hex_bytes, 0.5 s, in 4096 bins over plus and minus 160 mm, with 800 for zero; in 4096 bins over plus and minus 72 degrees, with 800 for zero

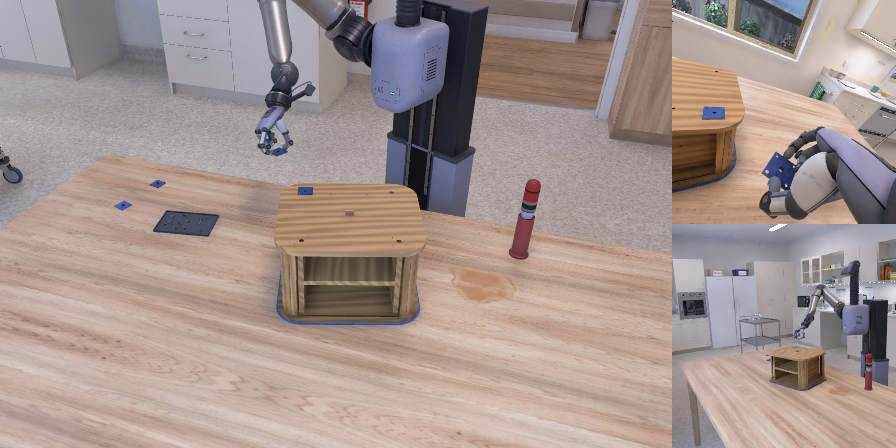R -133 700 1346, 30 89 -33, -74 0 -68, 18, tips 14 19 91, 14 60 91, 5 38 53, -8 36 47. Base. Camera 912, 0 56 83, 100 -1 0

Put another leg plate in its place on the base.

C5D6DCA638E27FC642F72800800800800800800800800800800800800800800800
